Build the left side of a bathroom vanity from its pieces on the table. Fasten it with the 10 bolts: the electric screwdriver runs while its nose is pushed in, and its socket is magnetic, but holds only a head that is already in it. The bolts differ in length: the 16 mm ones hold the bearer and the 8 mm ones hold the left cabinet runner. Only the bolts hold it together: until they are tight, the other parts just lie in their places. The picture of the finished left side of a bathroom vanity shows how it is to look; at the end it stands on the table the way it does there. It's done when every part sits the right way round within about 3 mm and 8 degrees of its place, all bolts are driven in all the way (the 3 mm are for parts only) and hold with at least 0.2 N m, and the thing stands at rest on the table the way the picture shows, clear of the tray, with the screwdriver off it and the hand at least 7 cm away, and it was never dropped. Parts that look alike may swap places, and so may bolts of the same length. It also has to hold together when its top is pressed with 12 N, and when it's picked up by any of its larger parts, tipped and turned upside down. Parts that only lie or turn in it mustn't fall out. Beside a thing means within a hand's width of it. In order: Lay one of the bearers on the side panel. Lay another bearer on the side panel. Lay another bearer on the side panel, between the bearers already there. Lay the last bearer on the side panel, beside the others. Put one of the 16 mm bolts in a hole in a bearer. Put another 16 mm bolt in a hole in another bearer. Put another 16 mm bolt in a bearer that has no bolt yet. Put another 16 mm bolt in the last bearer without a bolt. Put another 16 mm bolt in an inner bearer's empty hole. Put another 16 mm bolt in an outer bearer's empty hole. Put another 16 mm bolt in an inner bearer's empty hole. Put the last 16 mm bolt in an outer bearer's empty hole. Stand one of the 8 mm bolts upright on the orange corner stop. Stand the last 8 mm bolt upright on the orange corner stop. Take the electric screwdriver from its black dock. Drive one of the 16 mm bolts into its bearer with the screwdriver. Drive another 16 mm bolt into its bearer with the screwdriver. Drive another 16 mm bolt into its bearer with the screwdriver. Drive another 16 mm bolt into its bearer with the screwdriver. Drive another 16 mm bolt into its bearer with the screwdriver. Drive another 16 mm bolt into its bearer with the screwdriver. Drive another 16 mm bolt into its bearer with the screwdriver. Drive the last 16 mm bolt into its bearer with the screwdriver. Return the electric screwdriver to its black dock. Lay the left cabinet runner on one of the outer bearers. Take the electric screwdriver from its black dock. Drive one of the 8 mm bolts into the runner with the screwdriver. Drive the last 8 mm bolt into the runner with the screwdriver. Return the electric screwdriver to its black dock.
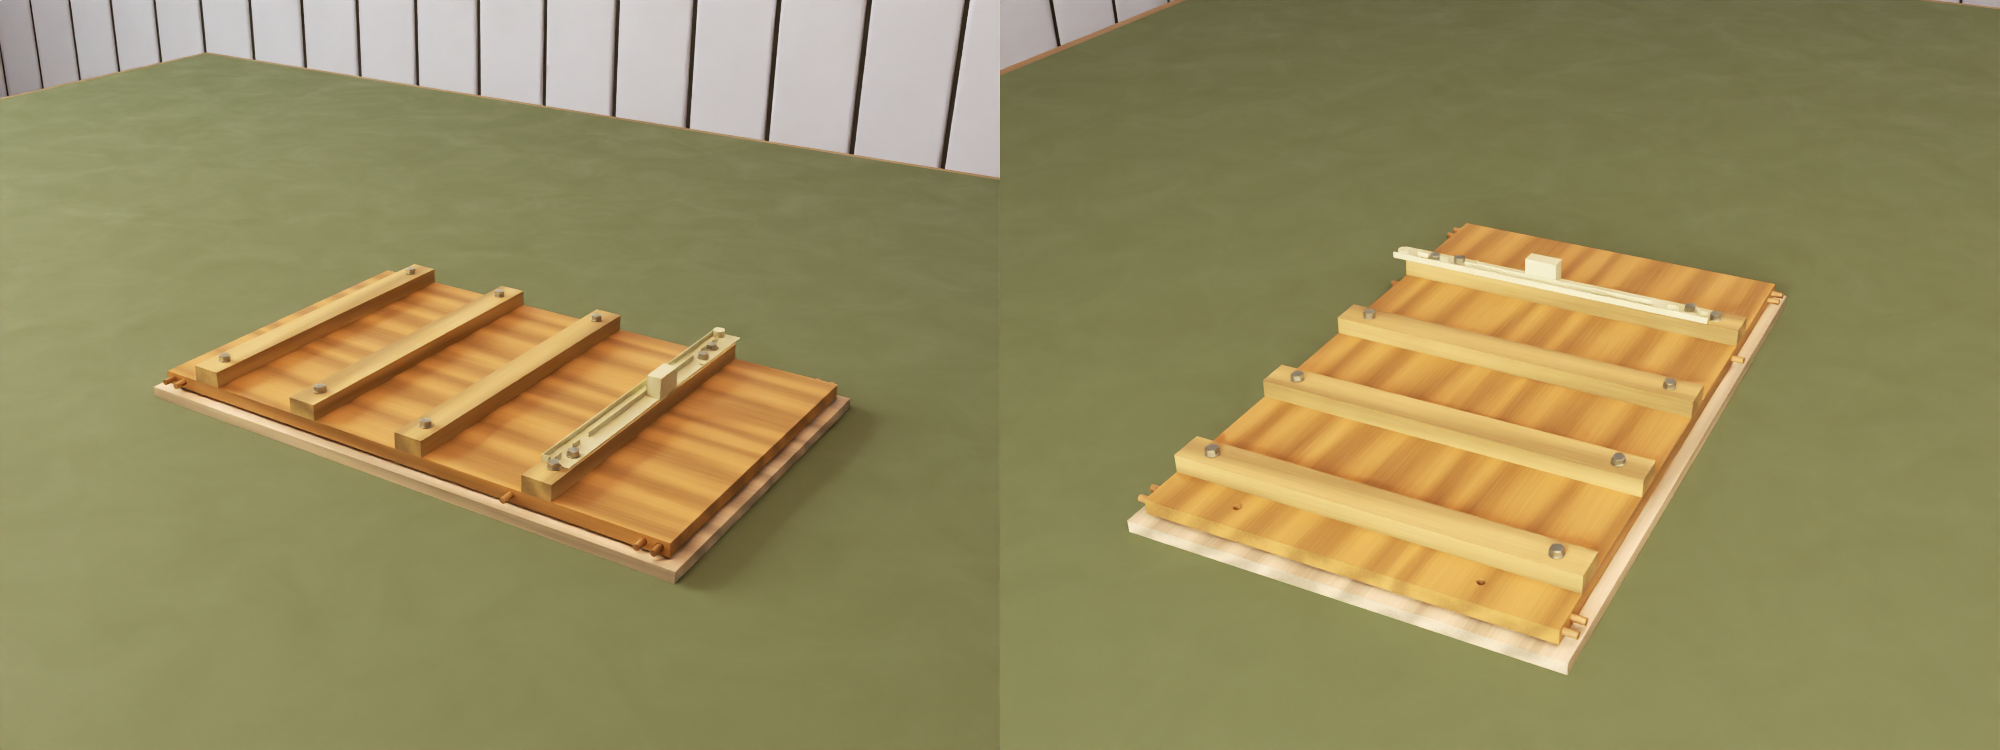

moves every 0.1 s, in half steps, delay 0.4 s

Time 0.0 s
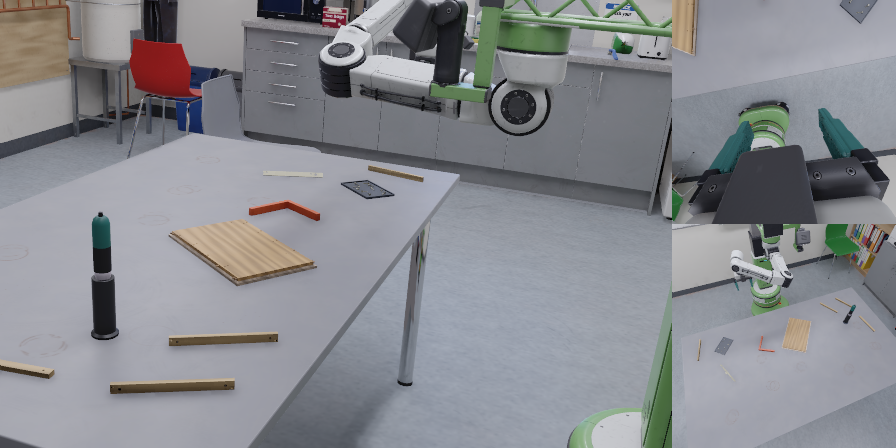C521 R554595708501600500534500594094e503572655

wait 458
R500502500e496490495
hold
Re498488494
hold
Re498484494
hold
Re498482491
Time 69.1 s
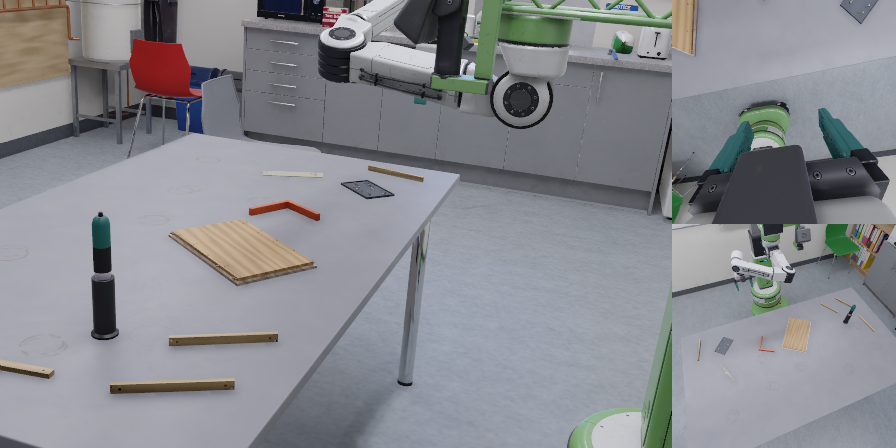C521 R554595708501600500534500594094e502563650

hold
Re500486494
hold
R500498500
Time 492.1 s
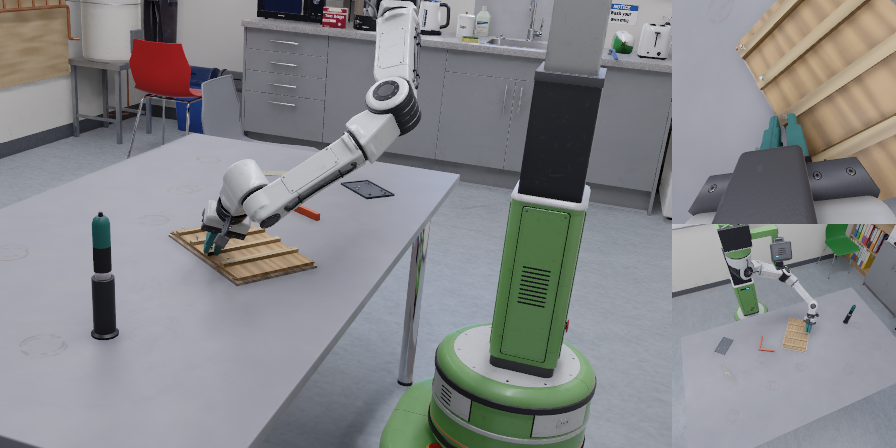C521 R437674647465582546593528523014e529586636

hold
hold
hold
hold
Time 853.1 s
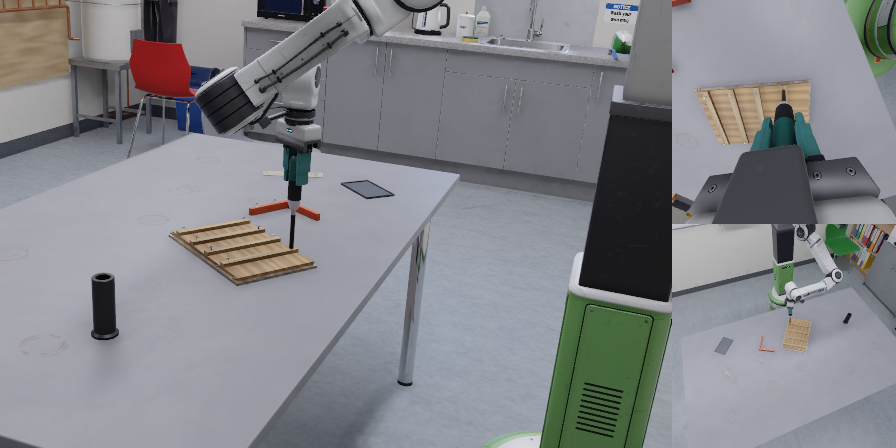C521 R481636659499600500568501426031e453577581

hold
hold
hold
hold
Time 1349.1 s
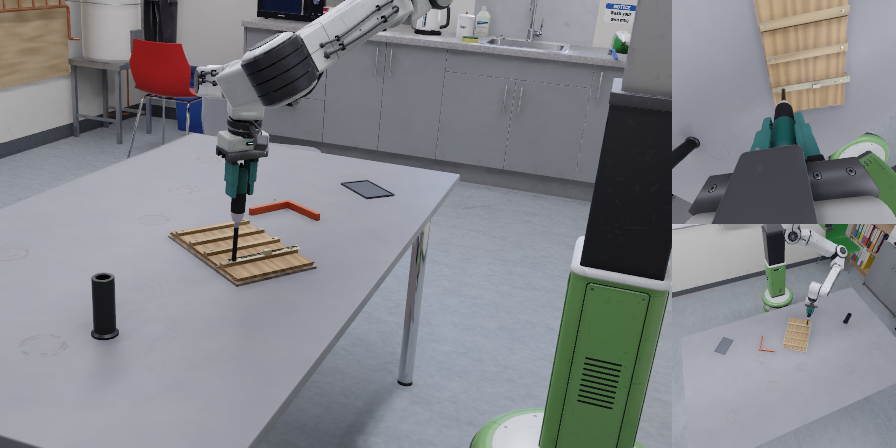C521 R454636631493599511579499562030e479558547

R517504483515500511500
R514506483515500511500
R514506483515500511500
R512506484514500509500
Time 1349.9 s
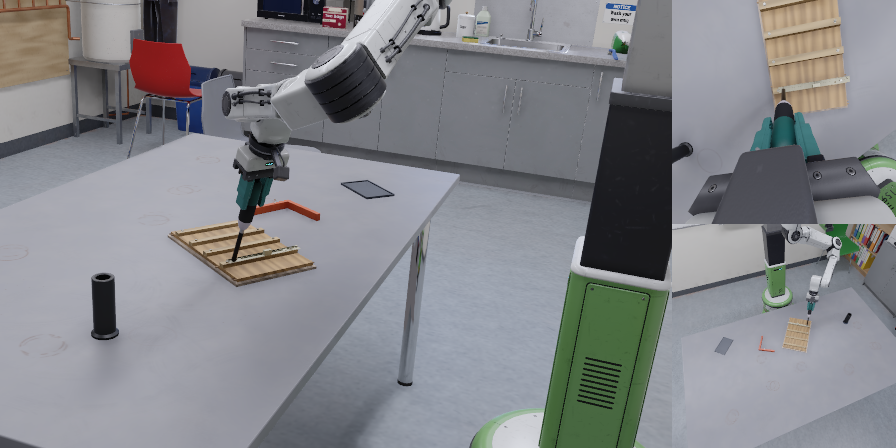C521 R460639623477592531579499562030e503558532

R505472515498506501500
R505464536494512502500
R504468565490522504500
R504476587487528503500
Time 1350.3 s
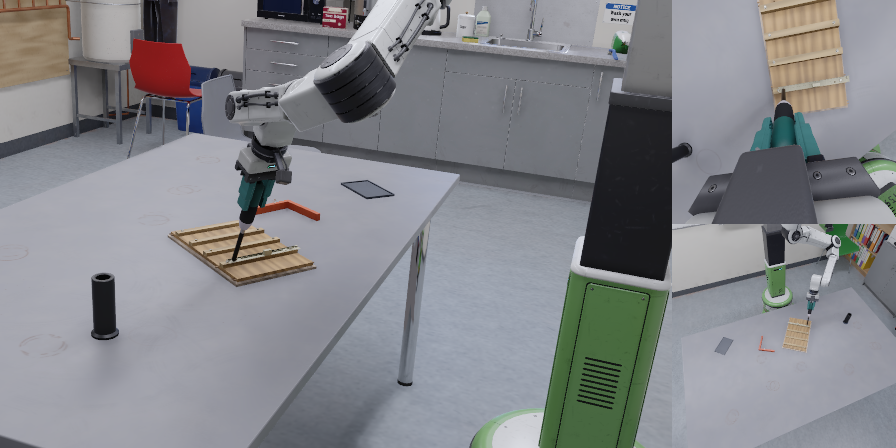C521 R460637623476592532579499561030e504557531

R505480597485532505500
R505480597485534505500
R505480597487534503500
R506480595487532503500
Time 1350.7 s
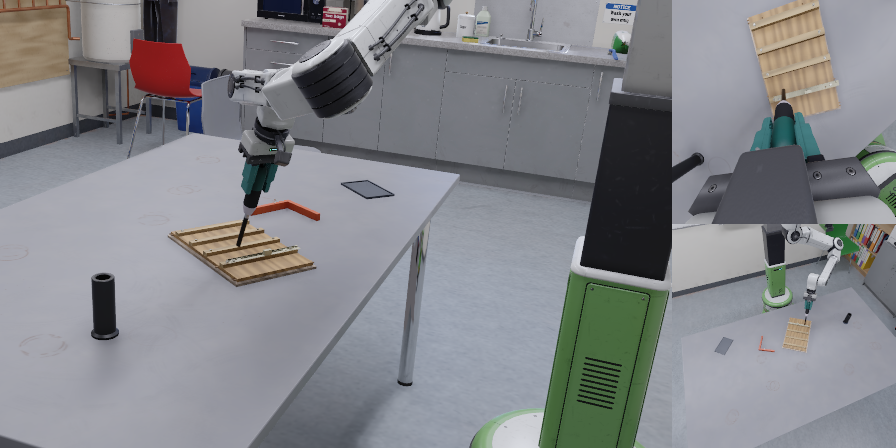C521 R461631635479594529587504549030e490559539

R509482596487532503500e413496613
R509484598489534502500
R507486600489534502500
R507486603489534502500
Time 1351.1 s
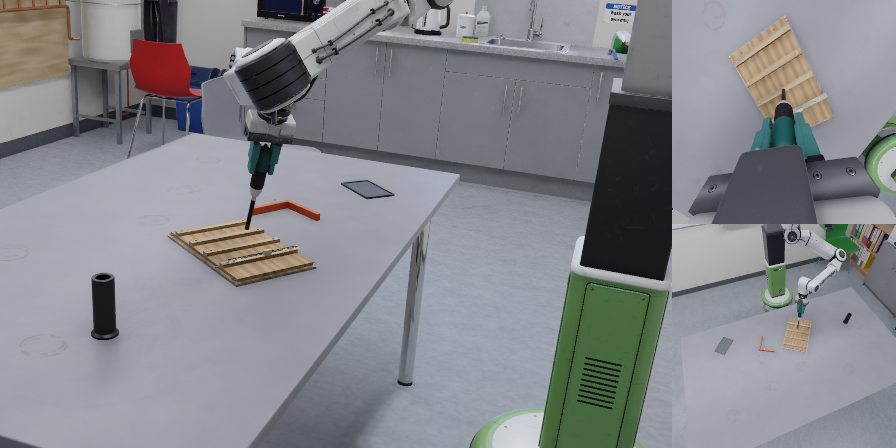C521 R462627656483596523596511525030e468561560

R504488605489534502500
R501490605487534501500
R501494602489536499500e474478623
R503498598492536499500
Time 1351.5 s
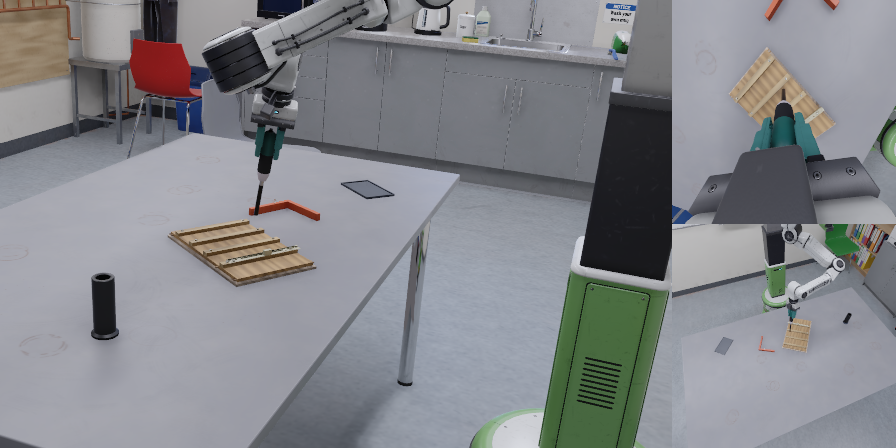C521 R464624680487598517599513496030e454559587

R503500595492534499500
R503500595490534498500
R505500597490534498500
R503498598493534498500e519480610
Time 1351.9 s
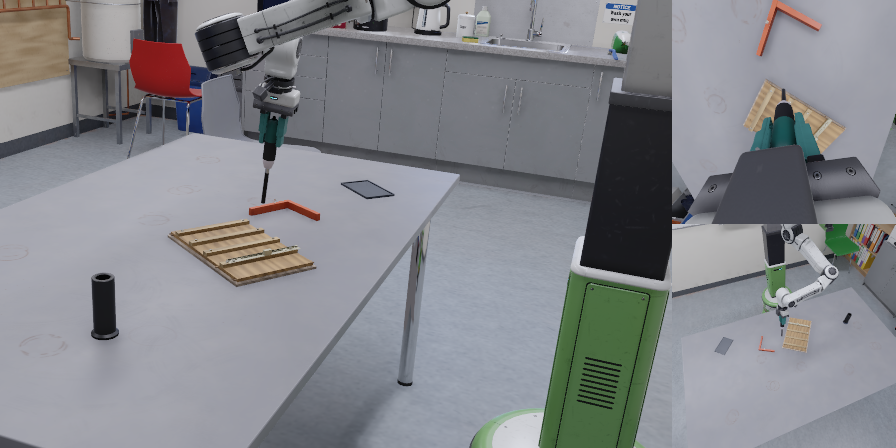C521 R465624699491599511595512472030e448556613

R503500598493534498500
R502504594492534497500
R506514583493530495500
R504518565496522498500
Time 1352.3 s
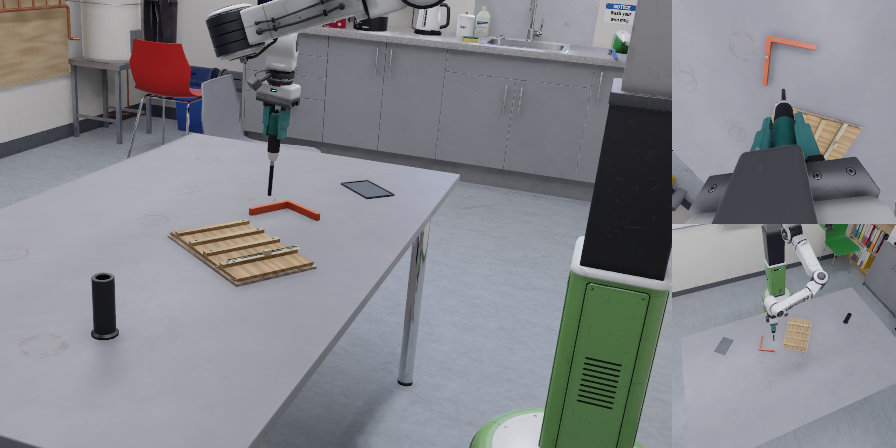C521 R466625720495600506585507448030e451553637

R501524541497514500500
R499524520500508500500
R498518507
R498508501
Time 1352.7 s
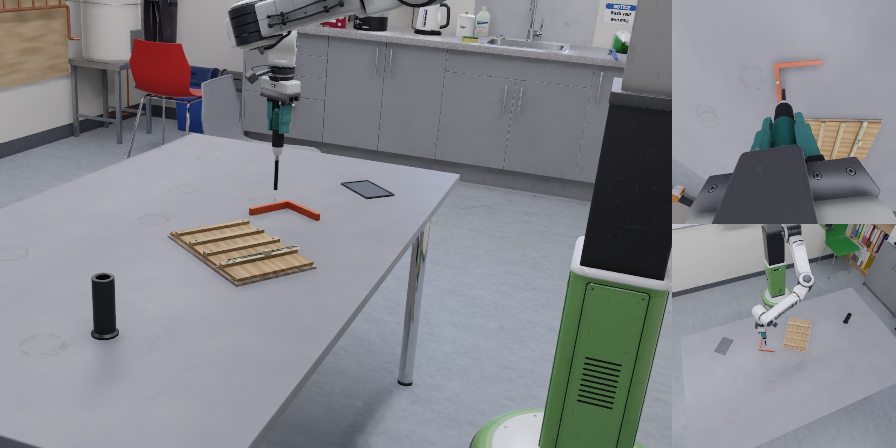C521 R467628739499600500571501430030e459552657

hold
hold
hold
hold
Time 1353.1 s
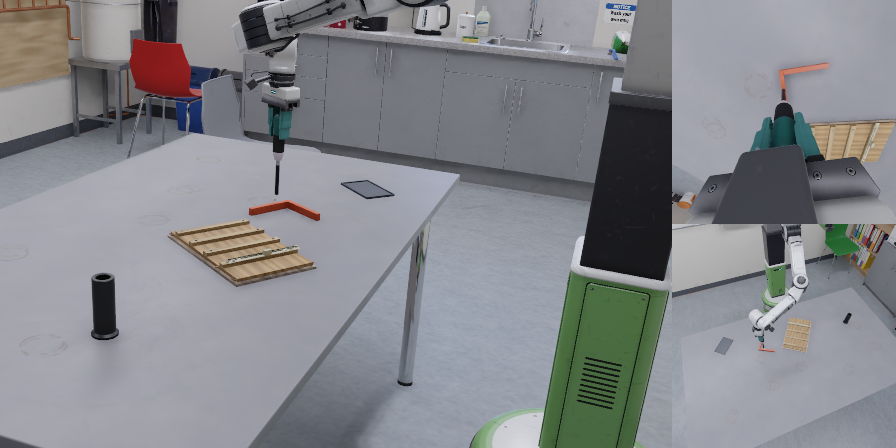C521 R467631741499600501569501428030e462554660

hold
hold
R500498500499500498500
hold
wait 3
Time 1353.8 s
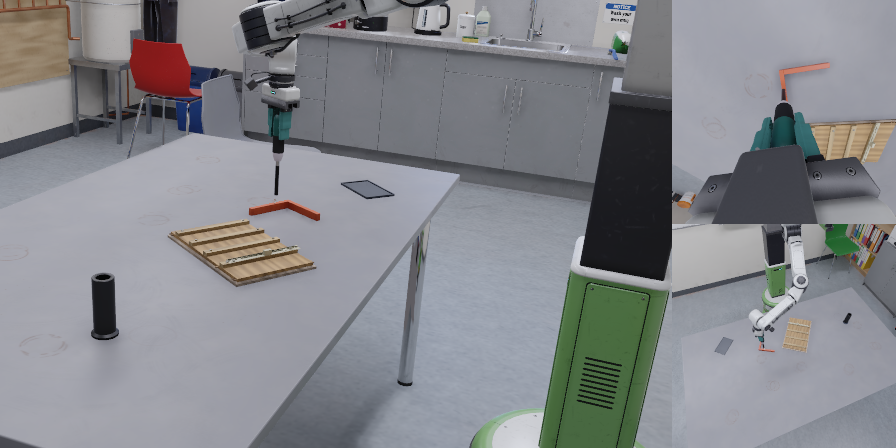C521 R467631741500600500570501428030e462554660

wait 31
R499500498
R497506497
R497508497
R500508497
hold
hold
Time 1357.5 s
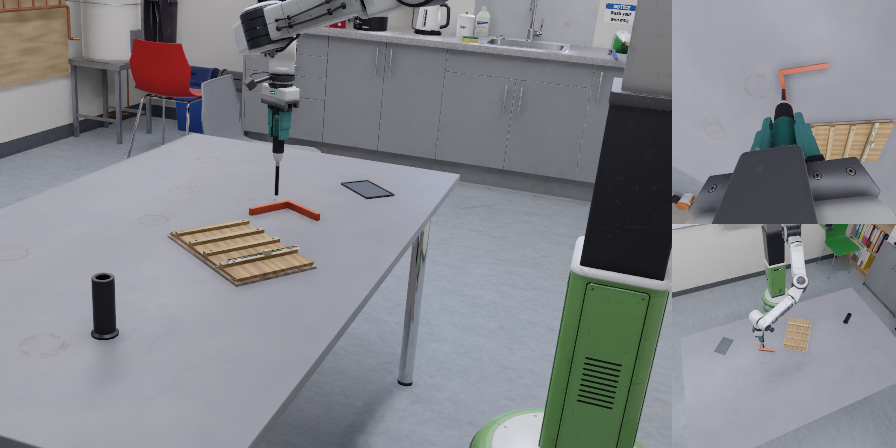C521 R466632741500600500570500428030e462554660

R500498500
hold
hold
hold
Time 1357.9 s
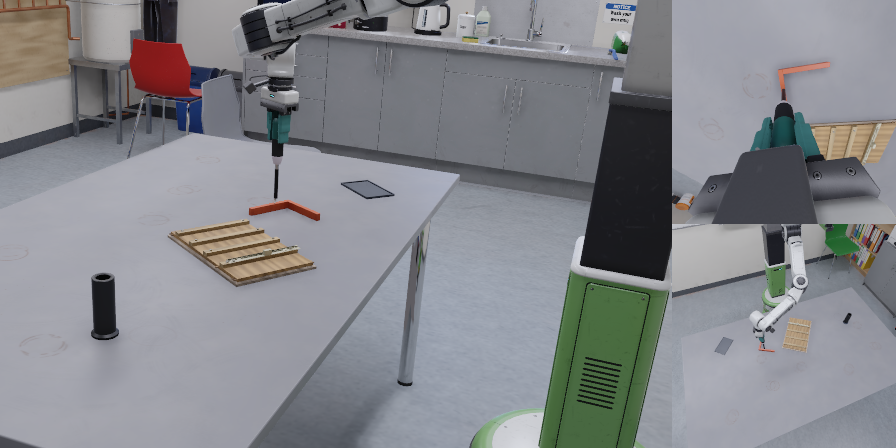C521 R466634740500600500570500428030e463555660

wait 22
R498498501
R497498503
hold
hold
hold
hold
hold
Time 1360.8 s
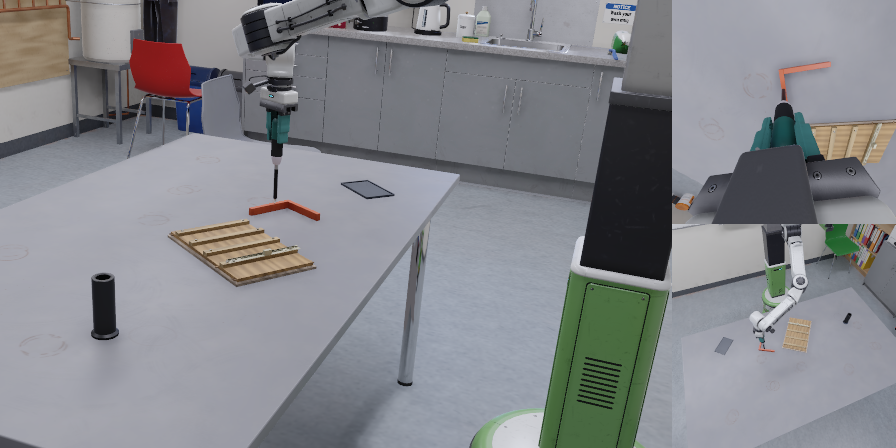C521 R466634741500600500570500428030e463555661

hold
hold
hold
hold
hold
hold
hold
hold
hold
hold
hold
hold
hold
hold
hold
hold
hold
hold
hold
hold
hold
hold
hold
R499496498
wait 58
R503498500
hold
R503498500
R503496500
hold
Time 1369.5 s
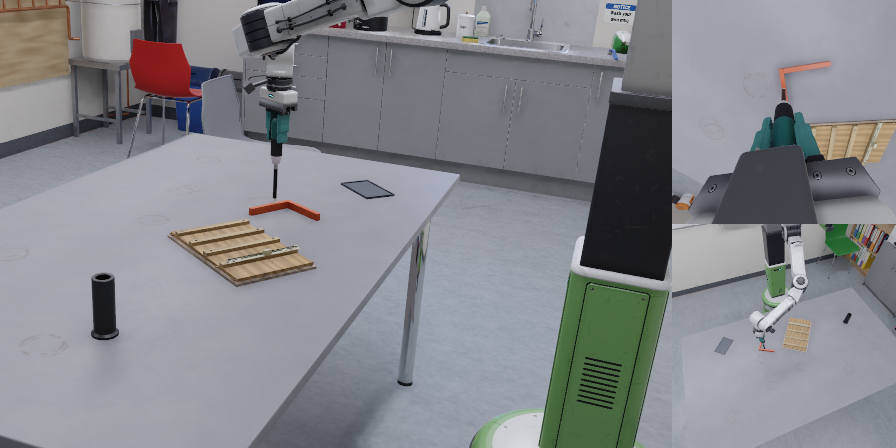C521 R466634741500600500570500428030e463555660

hold
R500498500
hold
hold
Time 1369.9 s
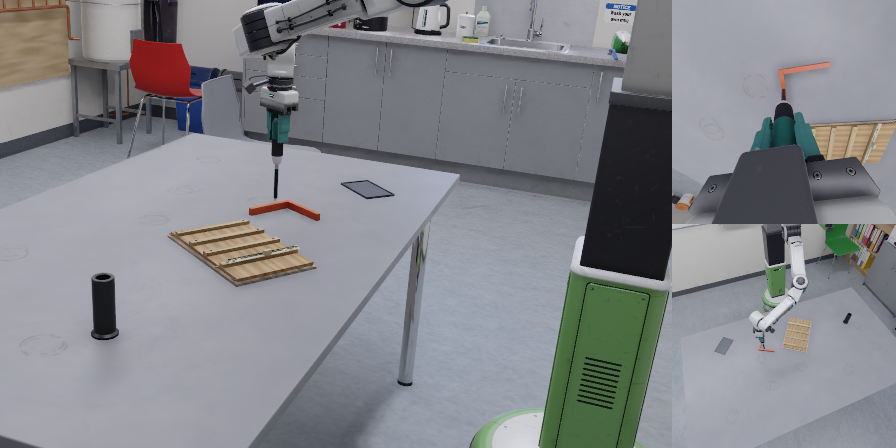C521 R466633741500600500570500428030e463555660

hold
hold
hold
hold
hold
hold
hold
hold
hold
hold
hold
hold
hold
hold
hold
hold
hold
hold
hold
hold
hold
hold
R499498498
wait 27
R500500500
R500502500
R500502500
hold
hold
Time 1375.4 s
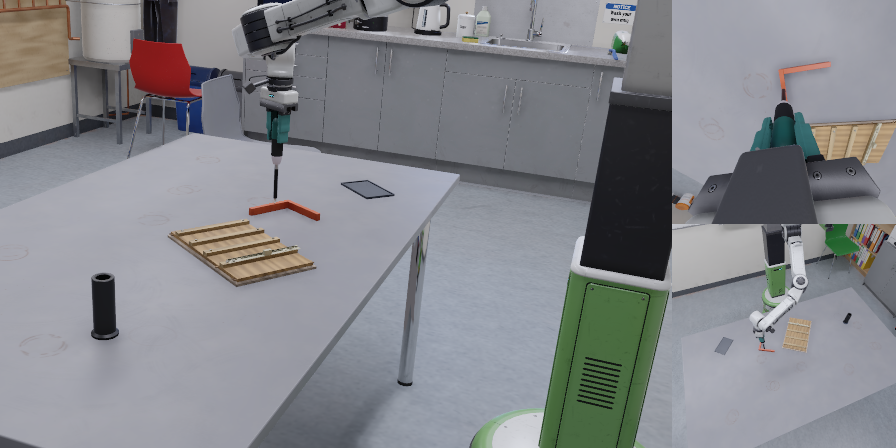C521 R466634741500600500570500428030e463555660

hold
hold
hold
hold
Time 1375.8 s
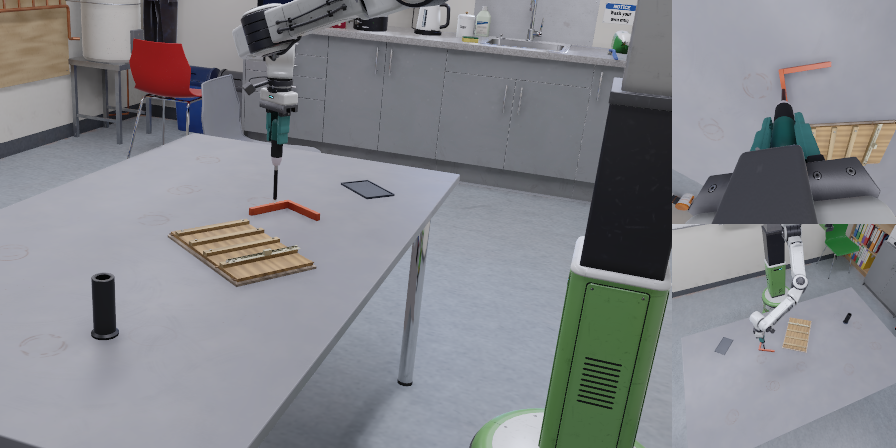C521 R466634741500600500570500428030e463555660

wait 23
R502498499
R502500499
hold
hold
hold
hold
hold
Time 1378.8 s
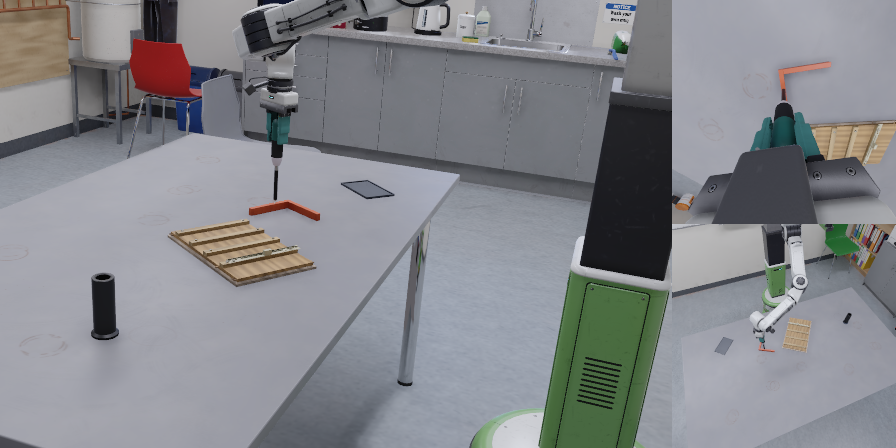C521 R466635740500600500570500428030e463555660

hold
hold
hold
hold
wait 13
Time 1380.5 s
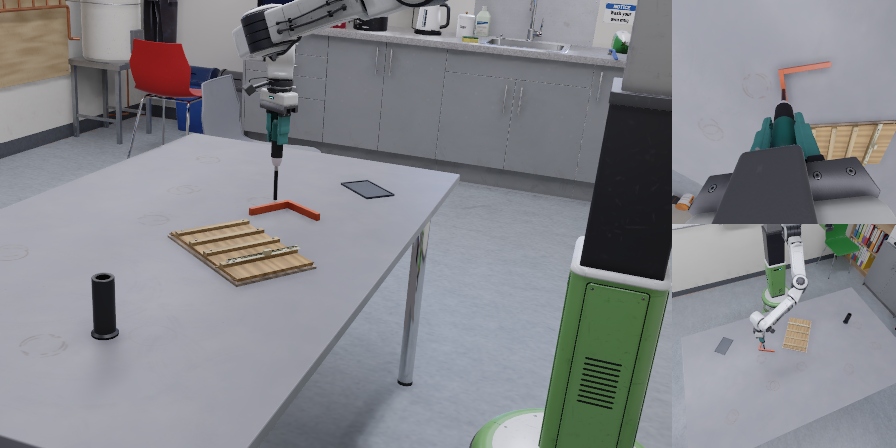C521 R466635740500600500570500428030e463555660

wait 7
R500498500
hold
hold
hold
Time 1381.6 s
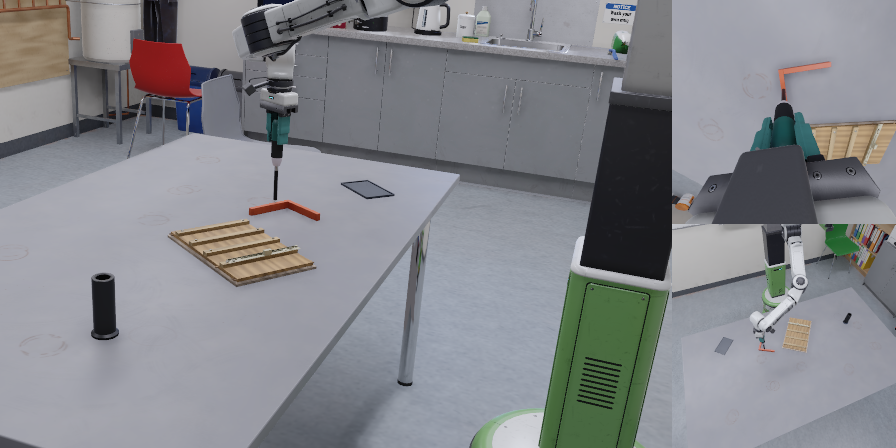C521 R466635740500600500570500428030e463555660

hold
hold
R500498500
hold
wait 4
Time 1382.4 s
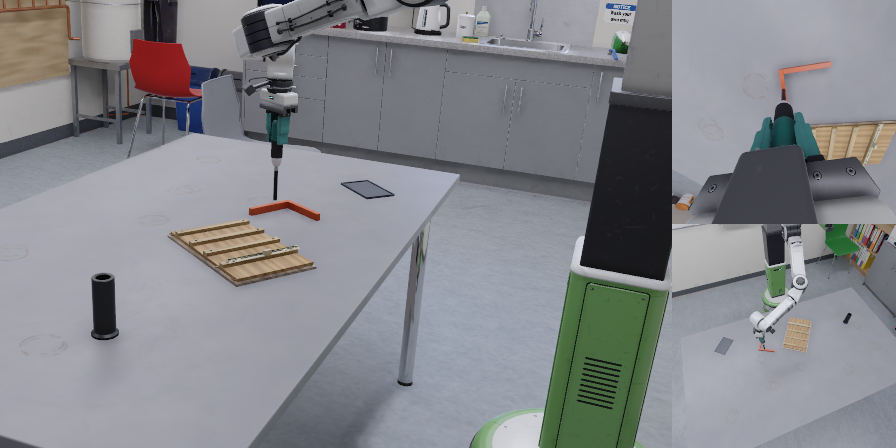C521 R466635741500600500570500428030e463556660

hold
hold
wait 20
R501492502
R501482502
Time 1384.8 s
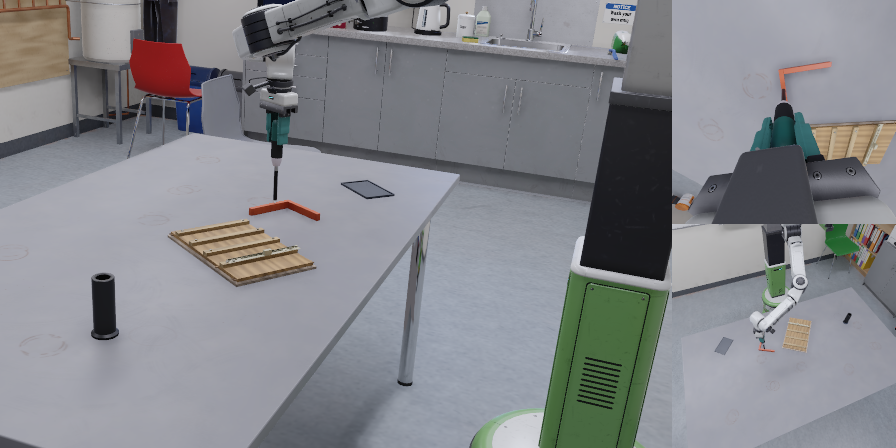C521 R466635741500600500570500428030e463556660

R503468497
R504458483
R507460454500496500500
R510470423500494500500
R512480404500492500500e457500411
R514484398497492500500
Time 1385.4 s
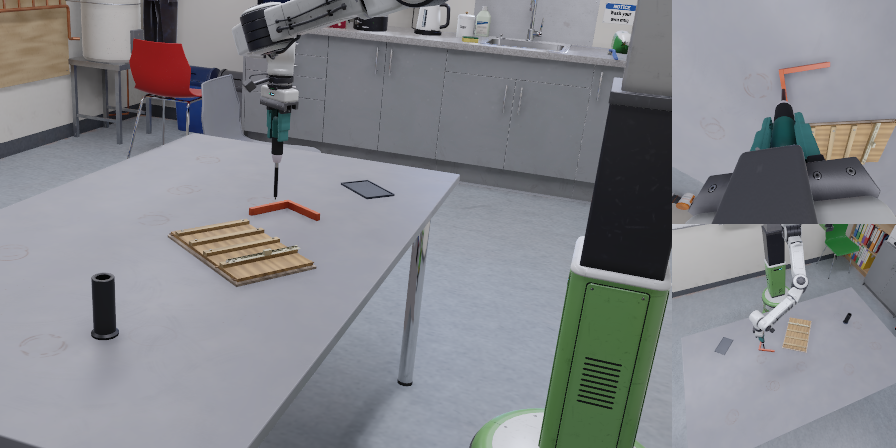C521 R466630740500600500570500428030e461553659

R514486398497492500500
R516490399499492498500
R518496399499490498500e482506409
R518502399499490498500
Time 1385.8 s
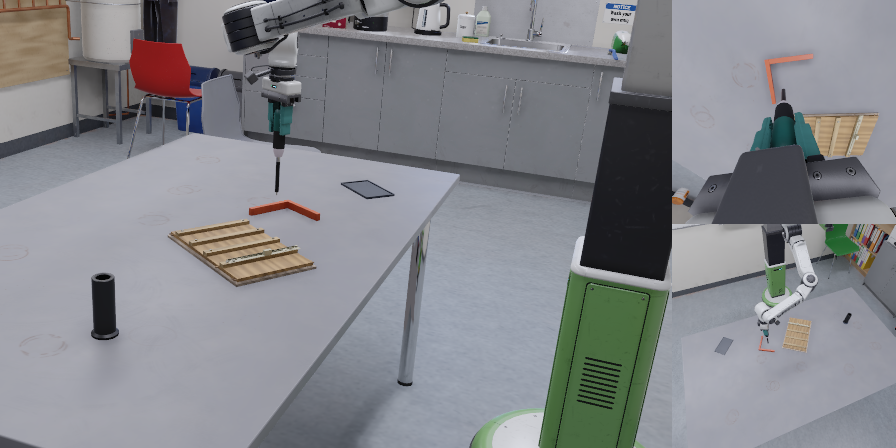C521 R469624721499600500573501432030e452553641

R520506401500492500500
R521508402500492500500e499506411
R522506401497492500500
R520506398497492500500
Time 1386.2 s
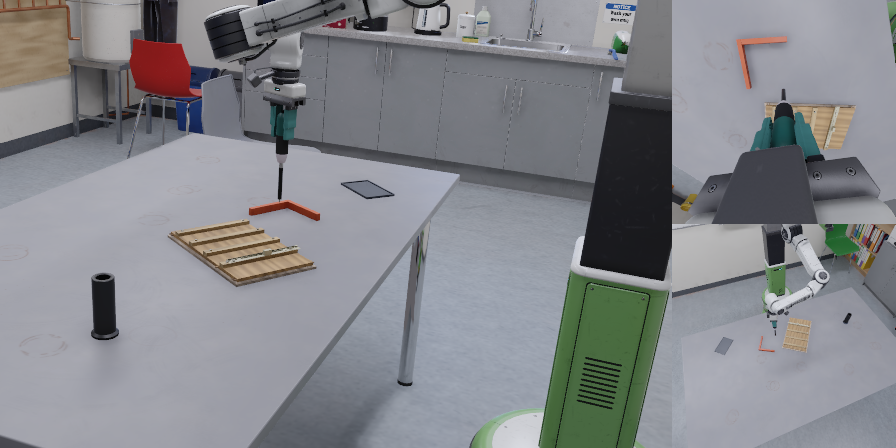C521 R472623702499600500577501436030e448555621

R517510398499490498500
R514512403499490498500
R509514416499494498500
R506518431500496500500e519492433
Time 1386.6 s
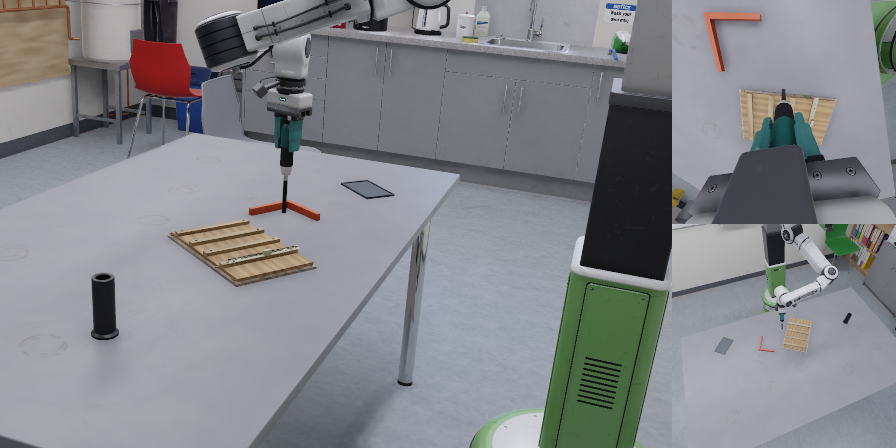C521 R476625678499600500581501442030e449556601

R503520455500496500500
R502520475
R501516489
R500510497
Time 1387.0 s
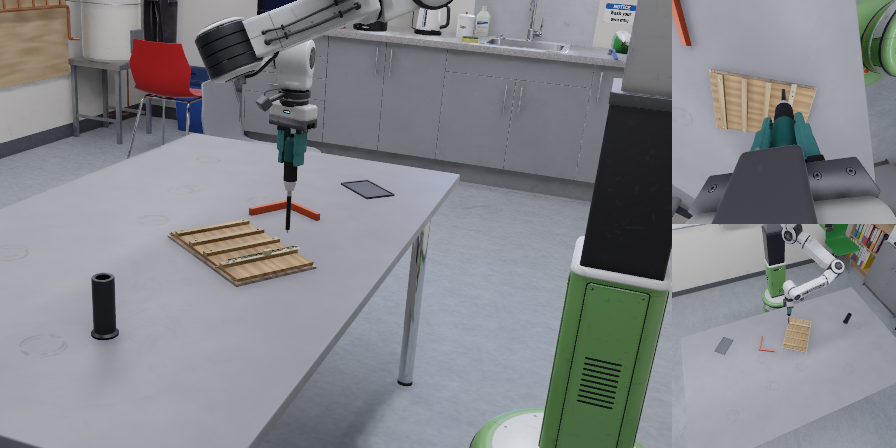C521 R478628661499600500584500446030e453556583

R500504500
hold
hold
hold
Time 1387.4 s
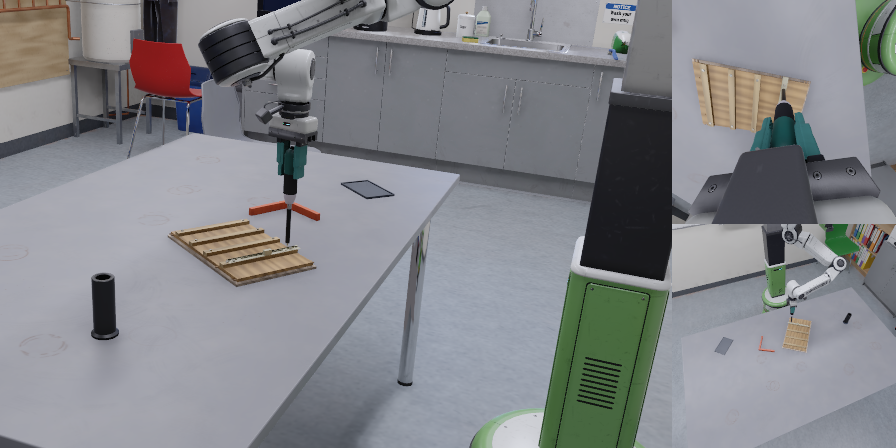C521 R478632656500600500585500447030e455557579

hold
hold
hold
hold
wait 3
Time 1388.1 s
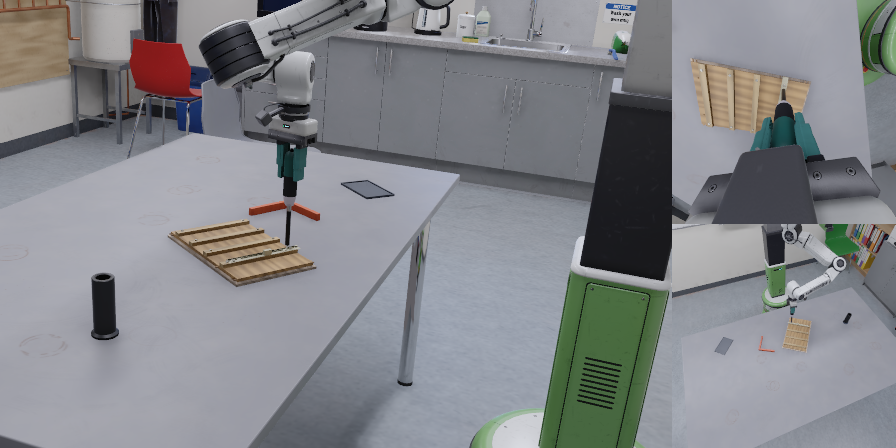C521 R478633656499600499585500447030e455557579

hold
hold
hold
hold
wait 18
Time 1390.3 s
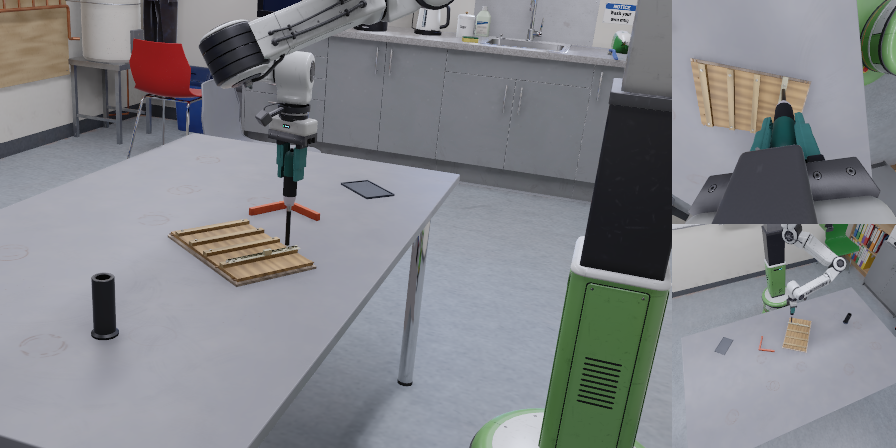C521 R478633656499600499585500447030e455557579

hold
hold
hold
hold
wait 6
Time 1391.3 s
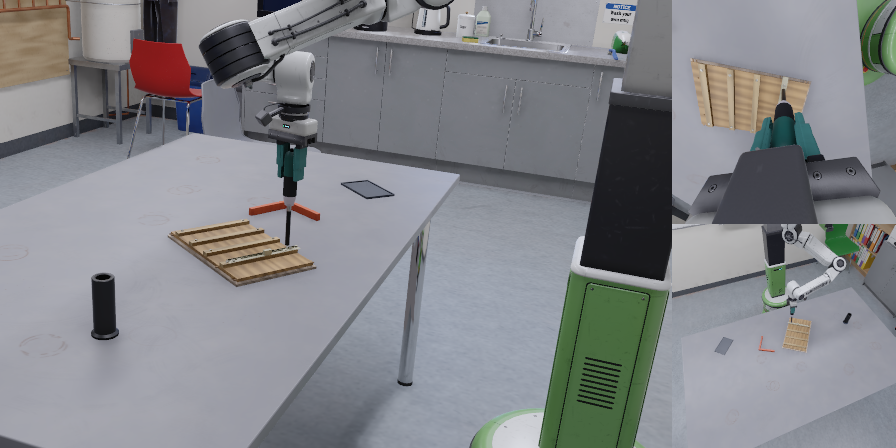C521 R478633656499600499585500447030e455557579

hold
hold
hold
hold
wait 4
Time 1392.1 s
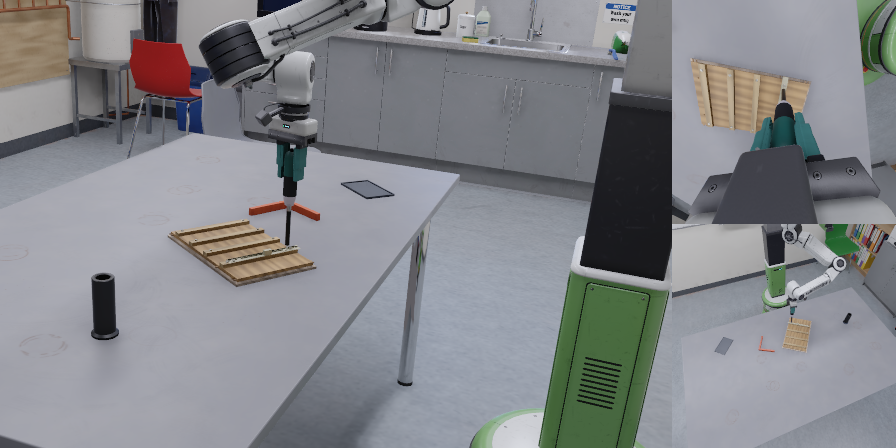C521 R478633656499600499585500447030e455557579

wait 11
R499498498
R498498494
R496500493
hold
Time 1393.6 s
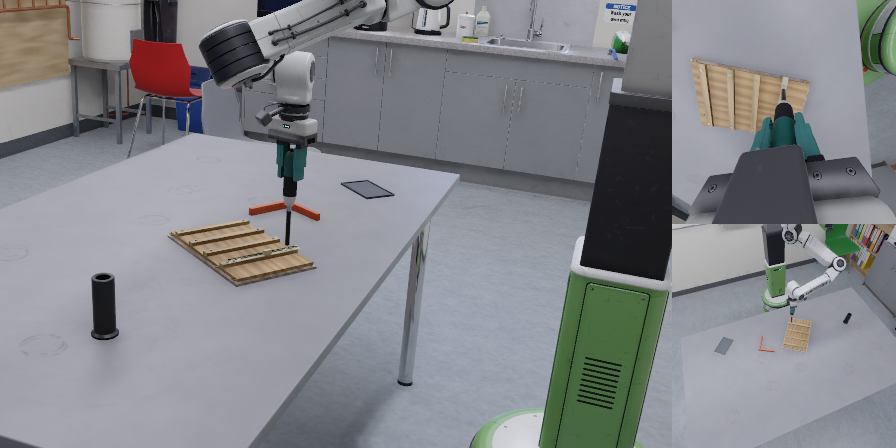C521 R478633656499600499585500447030e455557579

hold
R502498499
R502500499
hold
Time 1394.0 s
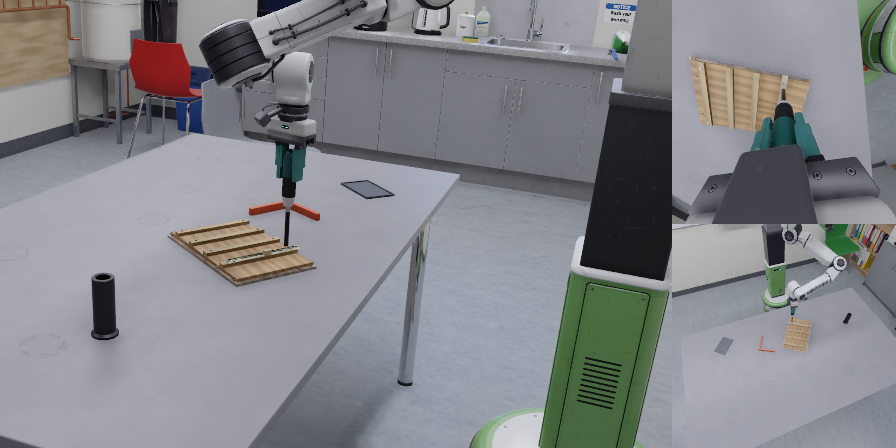C521 R478633655499600499585500447030e455557578

R500502500
hold
R501500502
R501500502
R500502500
R500502500
